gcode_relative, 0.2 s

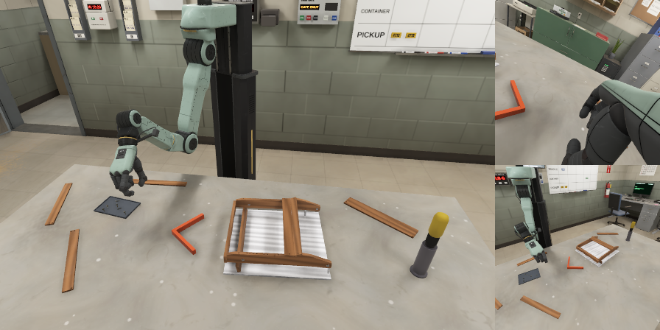R 608 200 124, -1 23 -97, 88 47 10, 27, tips 22 25 129, 22 88 130, 8 52 90, -14 48 79. Base. Camera 1011 1070 768, -64 -55 -53, -65 76 -1

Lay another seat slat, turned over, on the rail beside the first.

G91 G1 X22.5 Y-41.2 Z0.0 A-0.3 B1.1 C-8.2 S26.9
